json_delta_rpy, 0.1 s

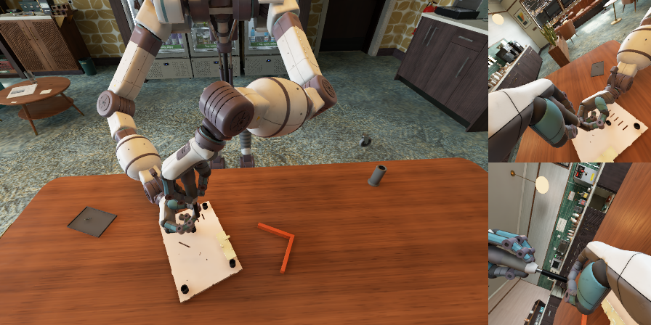R 738 -87 924, 26 94 21, 97 -25 -6, 0, tips 24 50 133, 28 67 135, 9 56 79. L 746 -83 1046, 4 6 -100, -26 96 5, 17, tips 23 -38 152, 33 -81 155, 8 -70 152. Base. Camera 1112 38 1487, -73 3 -68, 5 100 -2

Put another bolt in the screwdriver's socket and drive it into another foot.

{"left": {"position": {"x": 0.1, "y": 0.0, "z": 1.0}, "grip": 0.02}}
